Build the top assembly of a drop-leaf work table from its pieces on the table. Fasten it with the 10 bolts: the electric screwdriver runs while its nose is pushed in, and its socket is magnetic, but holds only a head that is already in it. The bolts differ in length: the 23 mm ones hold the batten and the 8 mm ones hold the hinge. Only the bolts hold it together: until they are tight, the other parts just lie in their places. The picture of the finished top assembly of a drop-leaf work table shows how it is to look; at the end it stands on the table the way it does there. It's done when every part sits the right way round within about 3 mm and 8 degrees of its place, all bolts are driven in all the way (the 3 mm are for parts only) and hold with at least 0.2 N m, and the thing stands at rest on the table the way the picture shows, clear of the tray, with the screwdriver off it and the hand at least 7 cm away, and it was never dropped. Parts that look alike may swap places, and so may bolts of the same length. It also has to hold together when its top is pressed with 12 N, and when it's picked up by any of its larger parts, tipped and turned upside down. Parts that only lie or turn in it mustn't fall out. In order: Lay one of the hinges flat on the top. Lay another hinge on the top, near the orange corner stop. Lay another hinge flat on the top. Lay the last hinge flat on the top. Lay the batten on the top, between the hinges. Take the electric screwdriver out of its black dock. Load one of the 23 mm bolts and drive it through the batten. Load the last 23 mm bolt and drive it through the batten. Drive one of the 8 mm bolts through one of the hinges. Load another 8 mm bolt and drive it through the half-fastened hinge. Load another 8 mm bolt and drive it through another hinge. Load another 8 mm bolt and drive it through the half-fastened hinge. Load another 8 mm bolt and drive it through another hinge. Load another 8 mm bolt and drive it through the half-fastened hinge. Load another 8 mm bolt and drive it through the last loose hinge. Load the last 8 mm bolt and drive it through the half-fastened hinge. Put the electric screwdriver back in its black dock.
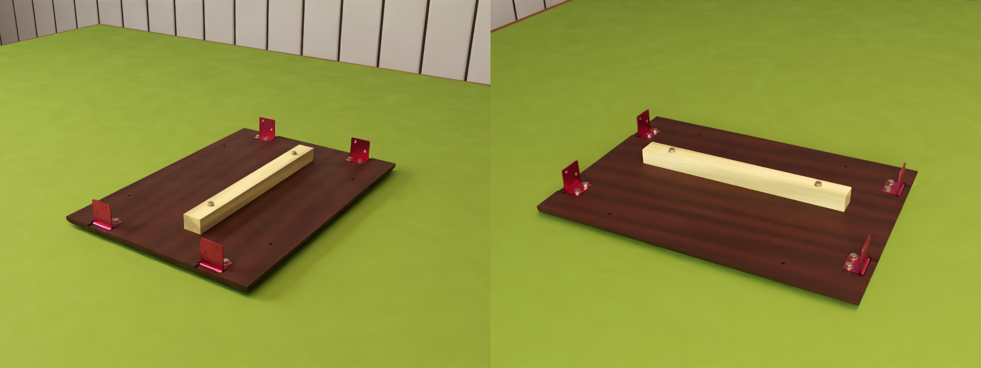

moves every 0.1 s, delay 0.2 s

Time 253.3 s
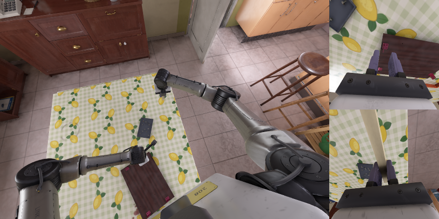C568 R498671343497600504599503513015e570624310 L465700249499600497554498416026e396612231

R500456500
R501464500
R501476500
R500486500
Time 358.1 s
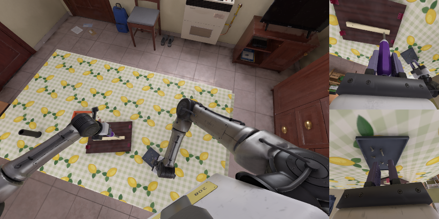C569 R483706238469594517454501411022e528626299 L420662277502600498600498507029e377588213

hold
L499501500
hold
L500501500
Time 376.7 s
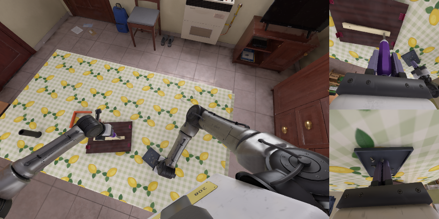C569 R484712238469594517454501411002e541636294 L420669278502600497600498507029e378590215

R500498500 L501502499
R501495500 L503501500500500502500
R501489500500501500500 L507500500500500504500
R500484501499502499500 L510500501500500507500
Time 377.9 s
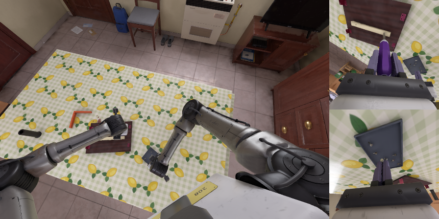C569 R480703243487598515426500433002e536631298 L433670279470595495595531507029e390595233

R490497509490525495500 L504484501499500502500
R491497509490525496500 L499475501500499497500e492484499
R490497510489525498500 L491465503501496491500
R490497511489525499500 L485458506502494486500
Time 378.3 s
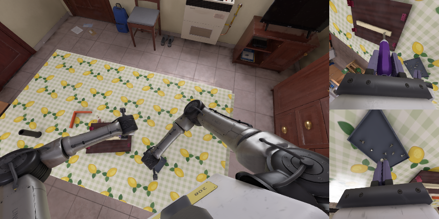C569 R476702249500600502406501466002e538632298 L438668279460591494591540507029e394595239

R489497510489525500500 L483456508503493482500
R489498509489525500500 L485457509503492479500
R489498509489525501500 L494467507503493482500
R488497510489525503500 L503478505503495487500e491492487
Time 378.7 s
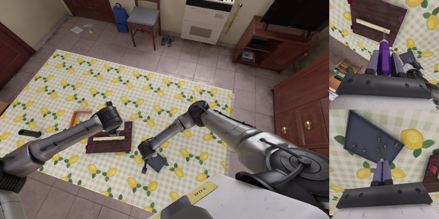C569 R472701255500599485400501504002e544634298 L433651281480598495597521515029e385585230

R489497510489525504500 L509490502502497492500
R488497510490525505500 L510498501501498496500
R488497511491525506500 L507501500
R488496511491526507500
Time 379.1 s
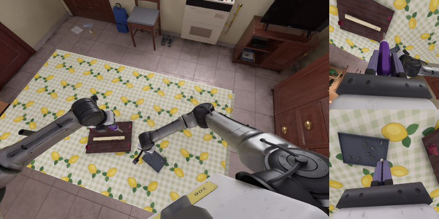C569 R468700260488595470409502541002e550637297 L434640283501600498597499524029e380582223

R487496511492526508500
R486497511492525509500
R487497512493525510500
R488497513494525510500
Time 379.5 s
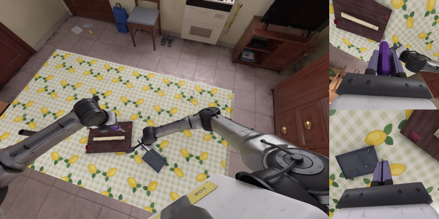C569 R464699266466588466432502573002e557641293 L435641283502600498597498524029e381582224

R488496513495525510500
R487496513497525511500
R487496514498526511500
R487495514498526512500
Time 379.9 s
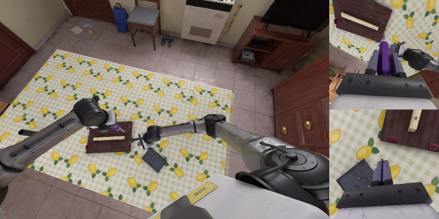C569 R460698271442578475464503593002e564646285 L435641283502600498597498524029e381582224

R487495515500525512500
R488496515501525511500
R488496515502526511500
R488496515503526511500
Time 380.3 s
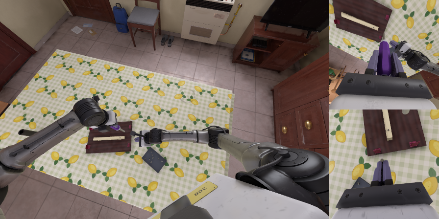C569 R456696277424566499501503600002e568653270 L435641283502600498597498524029e381582224

R489495515504525511500
R489495516505524510500
R489495517505520507500 L500499500
R488495516503515505500e466493466
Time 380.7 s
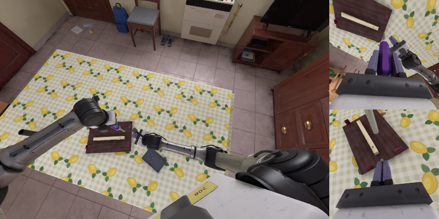C569 R452695283420552531538503593002e562658244 L435641283502600498597498524029e381582224

R489495514502509503500
R491497510e487498501
R495498505
R499499502500500500500
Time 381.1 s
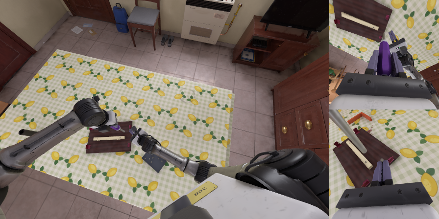C569 R448693289425543551558504582002e549656228 L435641283502600498597498524029e381583224

R499499500
hold
hold
hold
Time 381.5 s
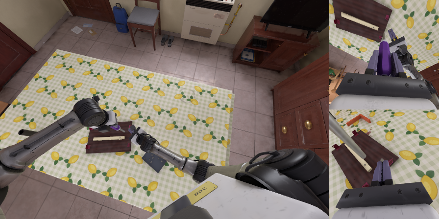C569 R447693290426543551558504581002e548656229 L435641283502600498597498524029e381583224

hold
R500500500
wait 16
L500499500500499500500
L501500501500496500500
L502500503500491500500
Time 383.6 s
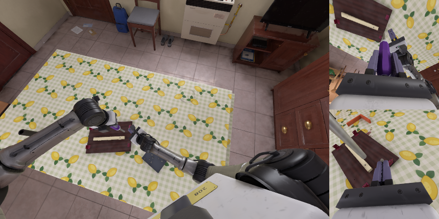C569 R446693290426543551558504581002e548656229 L435641283502600498597498524029e381583224

L504500505500485500500
L504501506500480500500
L504502506500479500500
L504501506500481500500
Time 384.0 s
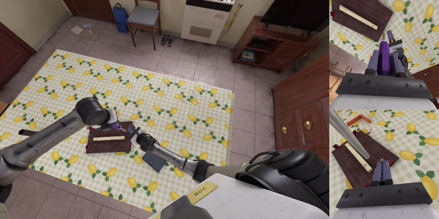C569 R446693290426543551558503581002e548656229 L437641285503600499591498541029e381584225

L503500504500486500500
L501500502500492500500
L500500501500497500500
hold
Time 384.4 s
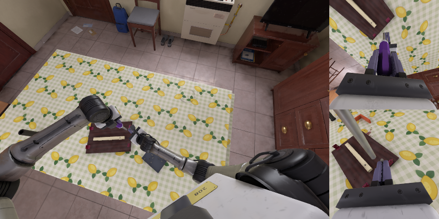C569 R446693290426543551558504581002e548656229 L439642287503600499578498562029e383586227

hold
hold
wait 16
L501499501e500496502
L503499502
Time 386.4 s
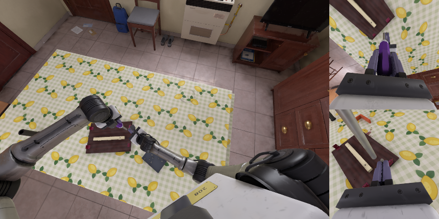C569 R446693290426543551558504581002e548656229 L439642287503600499577498563029e383586228

L505499503
L506500504
L506500504
L504500503
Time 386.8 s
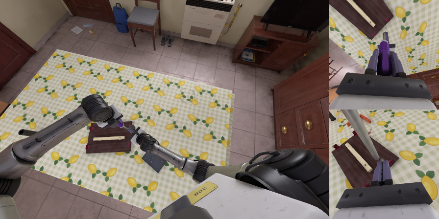C569 R446693290426543551558503581002e548656229 L440642288503600499577498563029e384585229

R500499500 L501501501
L500501500
L500501500
L500501500
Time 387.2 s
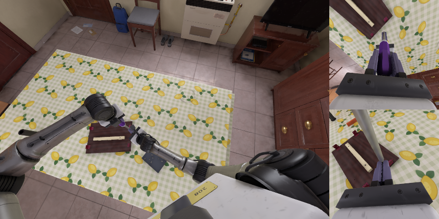C569 R446693290426543551558503581002e548657229 L442643289503600499577498563029e385586231

L500501500
L500501500
L500501501
hold
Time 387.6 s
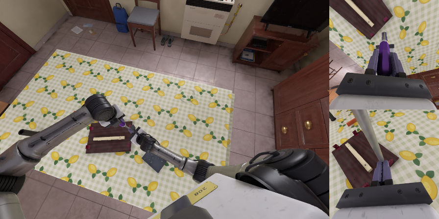C569 R446693290426543551558504581002e548657229 L442644289503600499577498563029e385586231

L500500500
L499500500
L499500500
hold
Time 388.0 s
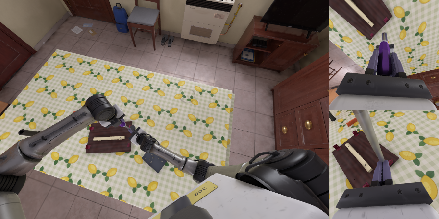C569 R446693290426543551558504581002e548657229 L442644289503600499577498563029e385587231

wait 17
R500500501500500500515
R500500501500500500512
hold
hold
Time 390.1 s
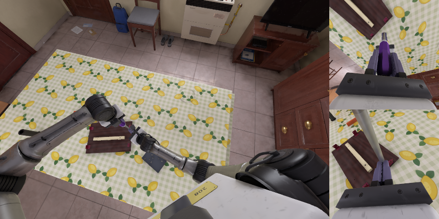C569 R446693290426543551558503581002e548657230 L441645289503600499577498563029e385587231

hold
hold
hold
hold
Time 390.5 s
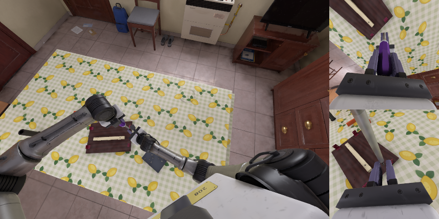C569 R446693290426543551558503581014e548657230 L441645289503600499577498563029e385587231

R501501498
R504501496 L498497500
R508502494500499500500 L492497498
R511503491499497499500 L482498495
R513504488498494496500 L470501493
R513505485497490493500 L458503492
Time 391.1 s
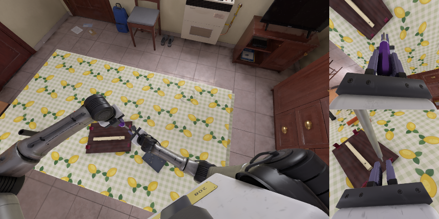C569 R448693288425543551558503582014e550657229 L440644288503600499577498563029e385586230

R511505484495485491500e531503544 L451505490
R509504483494481489500 L448506489
R509504484495478487500 L447506490e487493469
R509505482496477486500 L445506489
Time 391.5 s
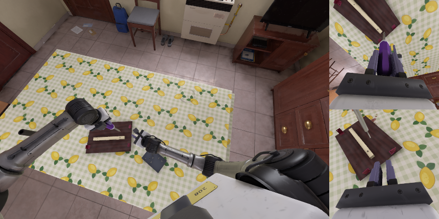C569 R454695282423552537545503589014e561658239 L423646285503600499577498563029e378585218

R510505483497478485500 L445506488
R510504483498478485500 L448507487
R510503484499478485500 L454509489
R509504485500478485500 L462513493
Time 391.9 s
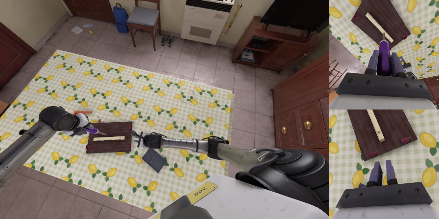C569 R457697276429569509515502599014e567656261 L399650279503600499577498563029e373584204

R509503486501477485500 L473514495e499501494
R510502486502477486500 L486512497
R510502486504478486500 L495508499
R511503486505478486500
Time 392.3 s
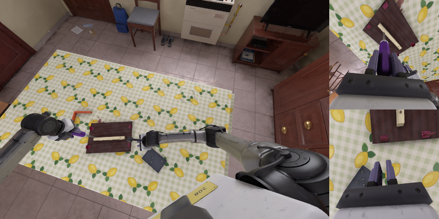C569 R461698270446584489482502598014e564651275 L383655275503600499577498563029e372584198

R511502486506478487500 L500500500
R511503488507478487500
R511503489508478488500
R510502489509479489500
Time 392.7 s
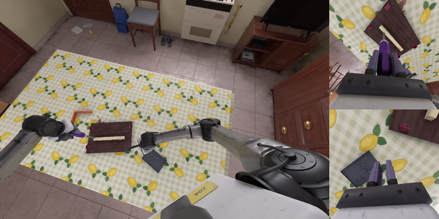C569 R464698264470594481451502587014e557647282 L381658275503600499577498563029e372585198

R510502488510479490505
R509502488511478490500
R509502490512478491504
R509502490513479493500
